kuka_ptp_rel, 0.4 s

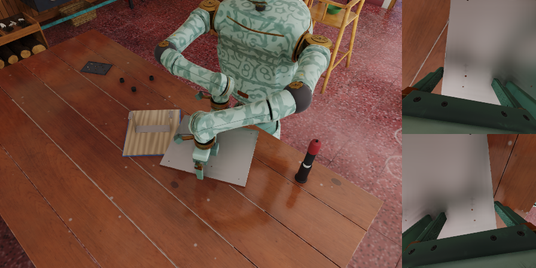R joints 96 2 -88 91 -136 109 123, 457 70 129, 8 3 -100, -93 -36 -9, 110. L joints 108 18 -107 64 -103 98 -56, 606 125 129, -8 -3 -100, -93 -35 9, 110. Torso joints 246. Base. Camera 1106 508 972, -52 -42 -74, -62 79 -1

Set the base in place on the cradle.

R: PTP_REL {A1 0.03, A2 -0.23, A3 -0.05, A4 -0.25, A5 0.01, A6 0.03, A7 -0.04}
L: PTP_REL {A1 -0.02, A2 0.18, A3 0.02, A4 0.09, A5 0.02, A6 -0.06, A7 -0.06}
SET_base({forward -19.7, left -106.7, turn_left 3.12})
